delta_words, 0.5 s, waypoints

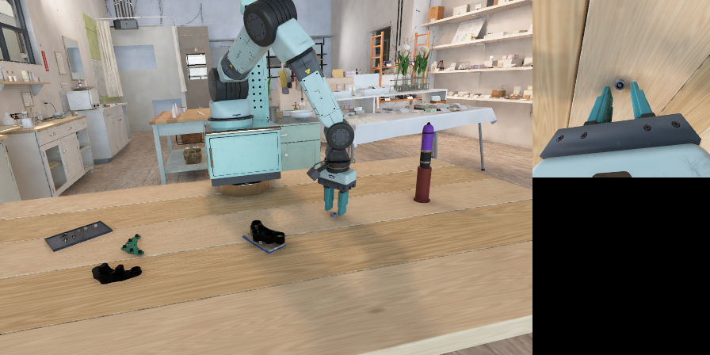R 180 367 861, -1 99 11, -70 -8 71, 34. Camera 392, -2 29 96, 100 6 0

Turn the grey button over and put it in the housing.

R down 6 tipaway 0
